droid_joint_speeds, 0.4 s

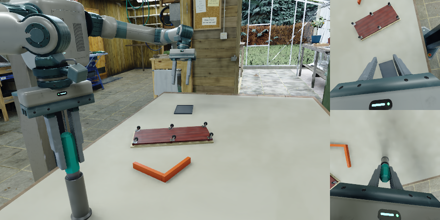R joints 75 76 -81 99 -94 85 50, 527 -542 910, 0 0 -100, -45 -89 0, 28. L joints 71 54 -74 109 95 -74 142, 566 210 931, 0 -42 -91, -100 0 1, 60. Torso joints 718. Base. Camera 882 -897 1156, -33 89 -30, 94 33 -5

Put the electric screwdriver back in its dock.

[0.01, 0.01, 0.01, 0.00, 0.01, 0.01, 0.00, 0.56, 0.00, 0.00, 0.00, 0.00, 0.00, 0.00, 0.00, 0.53, 0.000, 0.000, 0.000, 0.000]
